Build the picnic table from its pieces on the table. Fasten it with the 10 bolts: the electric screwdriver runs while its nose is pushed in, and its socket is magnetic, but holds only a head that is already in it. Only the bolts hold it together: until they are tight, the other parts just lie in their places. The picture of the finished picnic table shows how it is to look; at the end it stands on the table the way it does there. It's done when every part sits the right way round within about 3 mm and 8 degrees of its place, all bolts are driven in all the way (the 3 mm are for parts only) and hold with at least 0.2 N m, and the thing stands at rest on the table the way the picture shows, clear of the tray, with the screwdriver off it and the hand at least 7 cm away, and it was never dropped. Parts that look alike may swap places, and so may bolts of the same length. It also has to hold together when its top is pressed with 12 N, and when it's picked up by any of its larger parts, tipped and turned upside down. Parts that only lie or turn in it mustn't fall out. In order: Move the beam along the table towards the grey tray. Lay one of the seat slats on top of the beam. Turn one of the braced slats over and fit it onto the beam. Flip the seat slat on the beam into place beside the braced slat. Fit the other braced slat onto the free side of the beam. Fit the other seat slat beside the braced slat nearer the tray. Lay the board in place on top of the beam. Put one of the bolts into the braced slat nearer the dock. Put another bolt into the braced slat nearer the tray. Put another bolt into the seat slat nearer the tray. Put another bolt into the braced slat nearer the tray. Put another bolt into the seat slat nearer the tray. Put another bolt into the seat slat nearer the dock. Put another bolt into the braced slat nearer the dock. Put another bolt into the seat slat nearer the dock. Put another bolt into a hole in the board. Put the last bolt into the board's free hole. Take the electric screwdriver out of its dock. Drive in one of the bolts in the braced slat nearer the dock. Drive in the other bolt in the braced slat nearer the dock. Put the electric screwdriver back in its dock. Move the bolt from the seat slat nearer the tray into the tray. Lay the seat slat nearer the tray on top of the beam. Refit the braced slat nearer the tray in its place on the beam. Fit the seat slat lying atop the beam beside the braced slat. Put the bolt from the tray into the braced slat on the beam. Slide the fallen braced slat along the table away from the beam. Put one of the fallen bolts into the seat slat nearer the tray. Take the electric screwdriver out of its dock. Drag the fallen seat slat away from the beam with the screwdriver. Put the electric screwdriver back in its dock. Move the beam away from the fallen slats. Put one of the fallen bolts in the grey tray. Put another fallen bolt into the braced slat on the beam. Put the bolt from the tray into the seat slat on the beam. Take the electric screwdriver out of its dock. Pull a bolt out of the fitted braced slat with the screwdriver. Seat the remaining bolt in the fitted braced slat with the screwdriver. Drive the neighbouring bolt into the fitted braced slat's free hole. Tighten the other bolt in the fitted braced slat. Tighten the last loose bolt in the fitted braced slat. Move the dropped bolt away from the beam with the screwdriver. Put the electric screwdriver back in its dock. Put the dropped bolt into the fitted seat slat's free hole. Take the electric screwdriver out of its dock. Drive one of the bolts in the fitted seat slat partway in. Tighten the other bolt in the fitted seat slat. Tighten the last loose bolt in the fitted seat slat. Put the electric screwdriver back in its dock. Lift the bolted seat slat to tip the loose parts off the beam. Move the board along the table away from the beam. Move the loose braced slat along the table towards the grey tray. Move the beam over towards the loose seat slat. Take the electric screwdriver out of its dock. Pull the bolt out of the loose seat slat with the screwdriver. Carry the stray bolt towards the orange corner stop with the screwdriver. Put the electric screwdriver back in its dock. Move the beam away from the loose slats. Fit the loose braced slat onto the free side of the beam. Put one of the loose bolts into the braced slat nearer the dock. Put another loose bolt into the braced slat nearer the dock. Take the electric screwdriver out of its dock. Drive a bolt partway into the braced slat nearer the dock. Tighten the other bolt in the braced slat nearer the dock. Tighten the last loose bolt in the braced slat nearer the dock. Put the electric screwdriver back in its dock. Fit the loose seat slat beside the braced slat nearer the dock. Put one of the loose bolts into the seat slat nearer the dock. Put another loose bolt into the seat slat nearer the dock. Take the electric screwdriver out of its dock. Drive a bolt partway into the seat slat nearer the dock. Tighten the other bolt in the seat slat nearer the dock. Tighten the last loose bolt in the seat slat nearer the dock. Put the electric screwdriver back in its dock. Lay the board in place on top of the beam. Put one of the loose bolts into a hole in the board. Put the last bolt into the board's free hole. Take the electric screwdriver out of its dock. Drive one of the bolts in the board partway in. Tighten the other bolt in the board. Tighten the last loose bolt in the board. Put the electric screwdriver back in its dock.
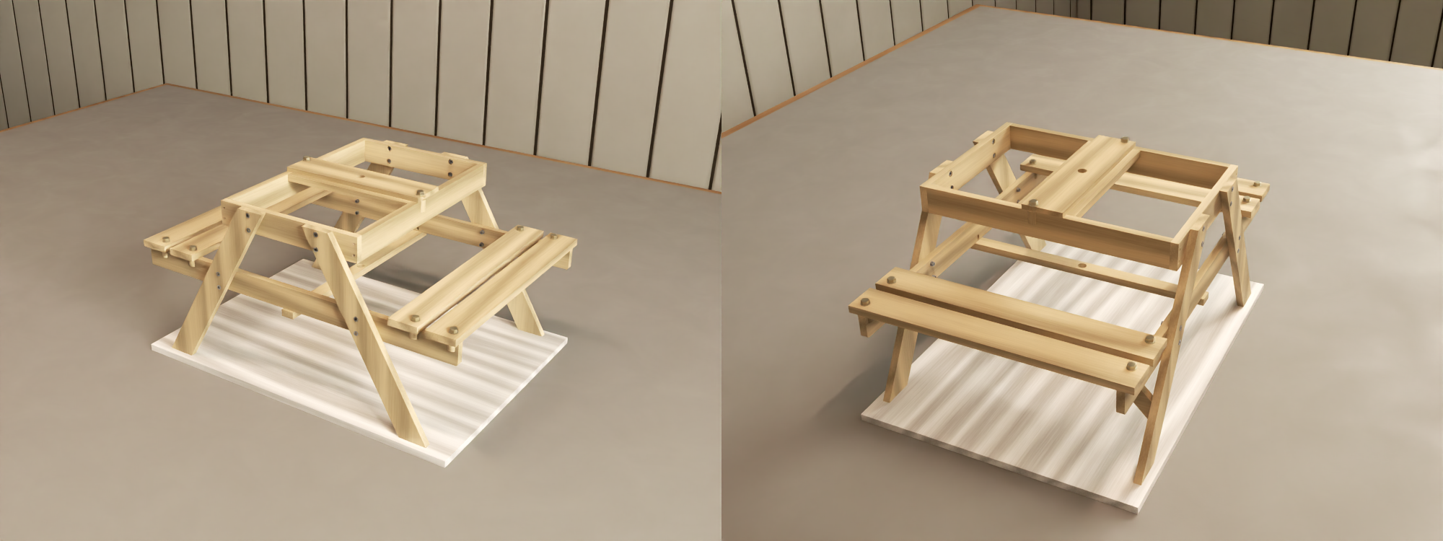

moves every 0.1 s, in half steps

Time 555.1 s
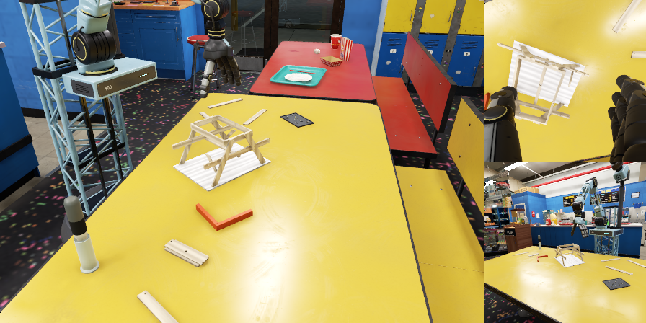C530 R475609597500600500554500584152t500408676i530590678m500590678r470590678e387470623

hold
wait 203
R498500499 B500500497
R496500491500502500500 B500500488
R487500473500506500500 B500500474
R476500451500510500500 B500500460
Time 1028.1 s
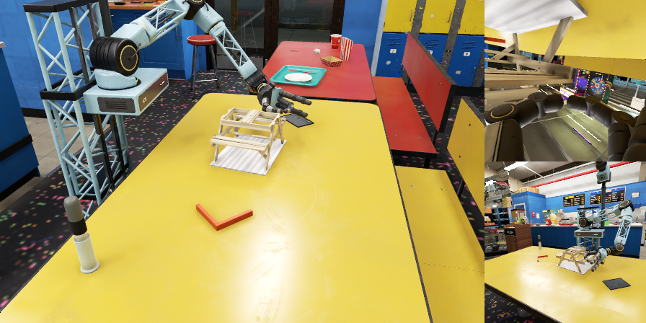C530 R542645621540521411590511543004t500485658i530624657m500512660r470624657e439547709

R508496552521492516500t500494500m500507500
R514508567529488522500t500494500
R519518574536486526500t500495500
R524524574539486528500
R526526575541486529500
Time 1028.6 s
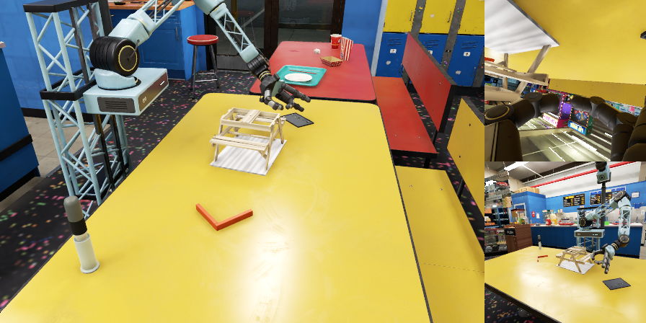C530 R545648637541548423583516554016t500479658i530624657m500519660r470624657e442525696

R525524577541486529500
R526524575541486529500e554440408
R528528574544486528500e552460419
R528530574544486528500e550476427
R526530575543484530500e554488429
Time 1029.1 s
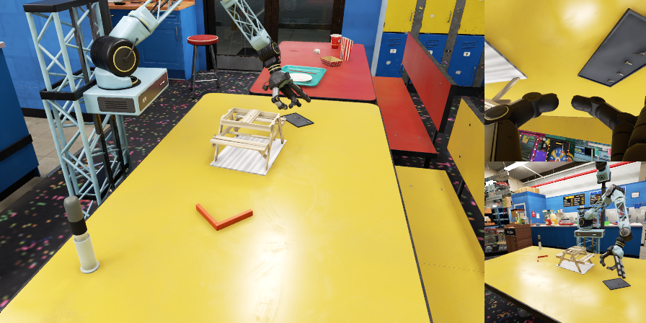C530 R552657661531584455569513571018t500478657i530624657m500519660r470624657e455513676

R524528574543484530500e560498426
R525528572543486530500e566508424
R524532570541486529500e572522425
R524534565540488526500e573534428
R522534553534490521500
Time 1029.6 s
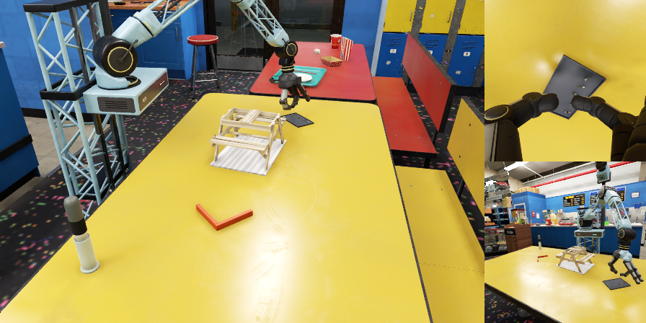C530 R557665679512598487558504582018t500478657i530624657m500519660r470624657e472517660

R515528540526492516500
R508522523517496511500
R503514511
hold
R500502500
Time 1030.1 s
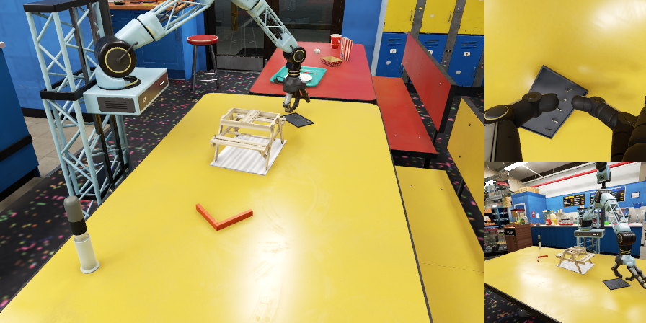C530 R560670688502600503554497584018t500478657i530624657m500519660r470624657e479523652

hold
R500502500502500501500
hold
hold
hold
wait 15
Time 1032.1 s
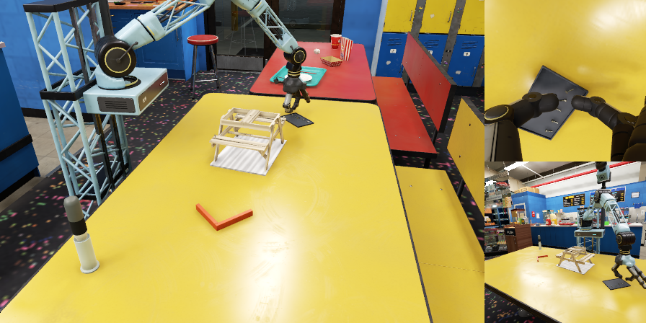C530 R560671688502600504554496584018t500478657i530624657m500519660r470624657e480524651

R500504500
R500514500
R500522500
R502528501501500498500
R502524501
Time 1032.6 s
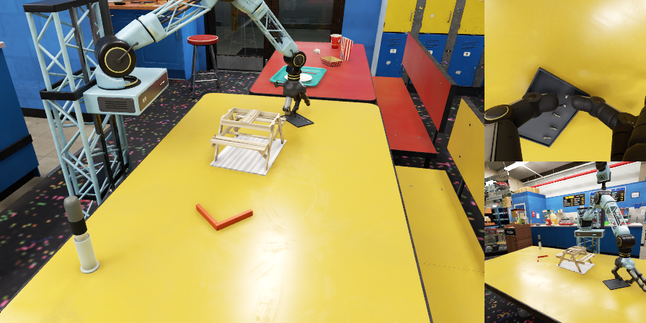C530 R560676688502600504554496584018t500478657i530624657m500519660r470624657e481526652

R501516498
R498504495
R494500490
R492500489m500501501
R494500490
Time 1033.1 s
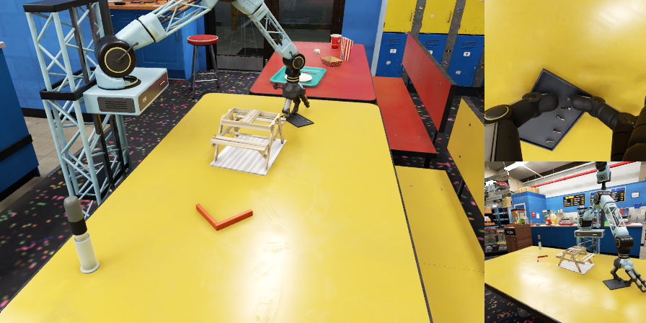C530 R559677686503600504554495584018t500478657i530624657m500519660r470624657e482527651

R494500490
R492500489
R492500489
R494500490
R494500490
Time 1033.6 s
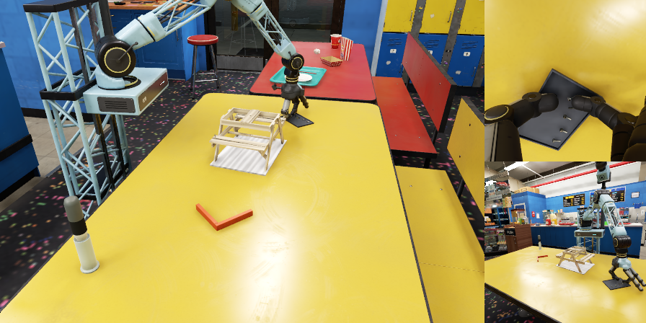C530 R557677684503600504554495584018t500478658i530624657m500520660r470624657e481525650

R492500489
R491500491
R493500492
R498498495
R500496500t500501501m500500501
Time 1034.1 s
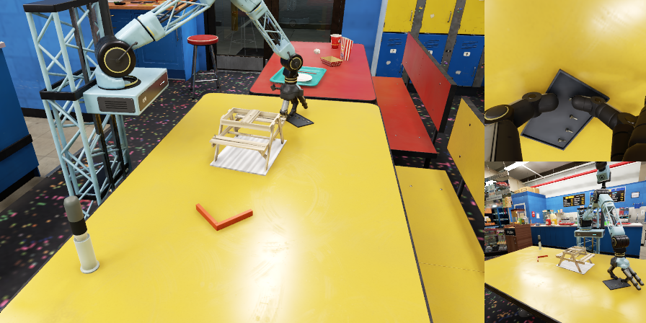C530 R556676681503600504554495584019t500478658i530624657m500520660r470624657e481523648

R502490501t500504500m500496500
R504486497t500505500m500495500
R506480492t500505500m500494500
R508472489t500504500m500496500
R510472490t500499500m500498499
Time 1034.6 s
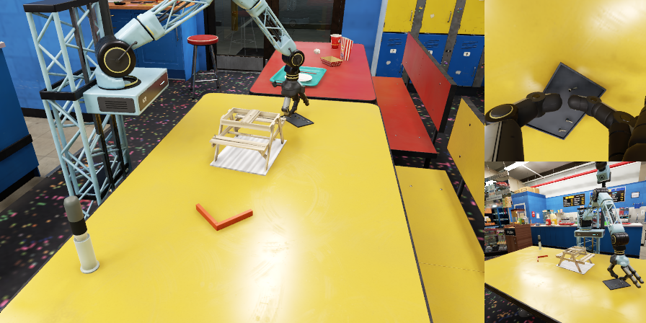C530 R558671680503600504554495584007t500483658i530624657m500514660r470624657e480521647

R506478492t500503498i500497503m500493496r500497503
R505488496t500506496i500493506m500488493r500493506
Rt500508496i500493506m500487493r500493506
Rt500500501i500497502m500505503r500497502
Ri500506495r500506495
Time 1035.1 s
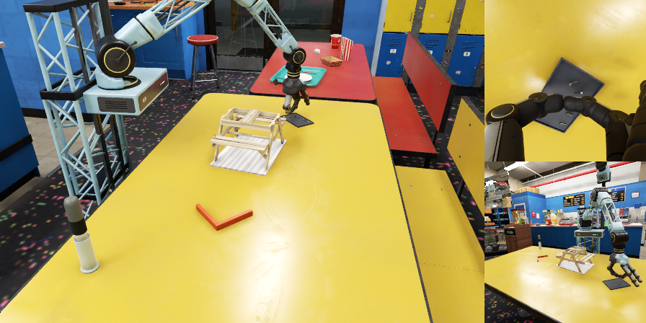C530 R558669679502600504554495584000t500486656i530618662m500508658r470618663e480519646

hold
Rt500499501
hold
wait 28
R500500500498504499500
R499500502497510501500
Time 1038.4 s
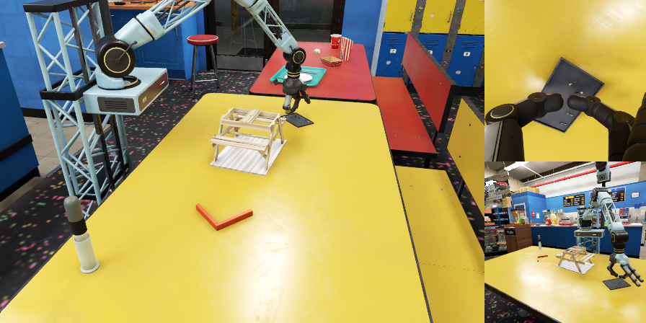C530 R558669679503600503555496584005t500485658i530625657m500513660r470625657e479519647

R498498504496522503500
R499496502495534502500
R498496504493546501500
R497496505490556502500e478514558
R498496504488560501500
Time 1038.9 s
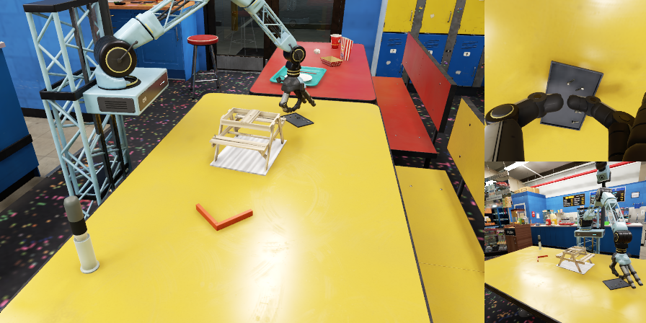C530 R558668680501600497581501559005t500485658i530625657m500513660r470625657e476521656

R499494506489560499500
R498496504490560497500
R496498503488560496500
R498498504489558494500
R499500506490554493500
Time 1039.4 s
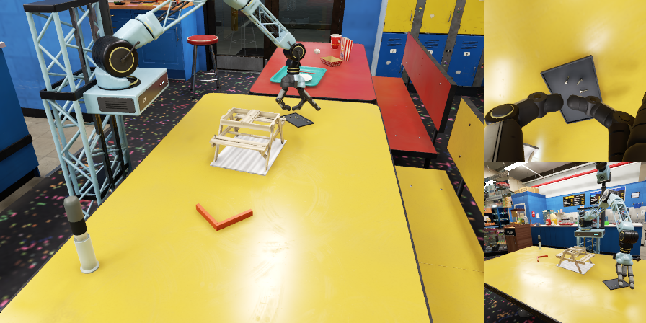C530 R558667681499599488600501505005t500485658i530625657m500513660r470625657e470526670

R498504504492544494500
R498508504493532496500
R499510502496520498500
R500510500498510499500
R500506500
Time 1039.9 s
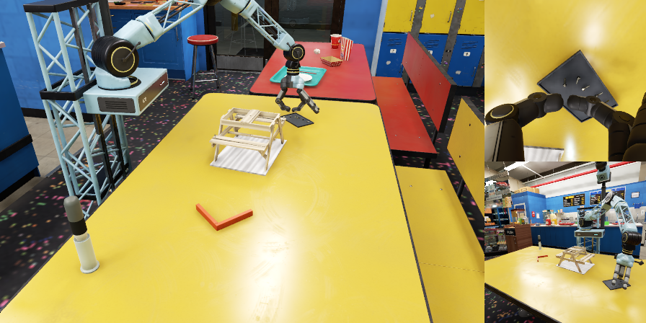C530 R557669682499599483598498478005t500485658i530625657m500513660r470625657e468531676

hold
hold
hold
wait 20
R500502500
R501510503501502498500
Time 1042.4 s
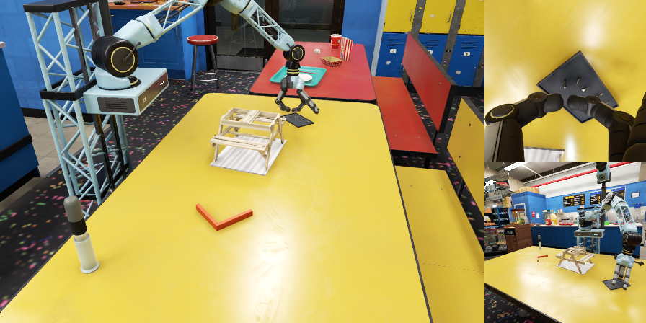C530 R557670682499599483597497478005t500485658i530625657m500513660r470625657e468531676

R502518505
R501528507499502497500
R502530505499502497500
R501524503
R501512498
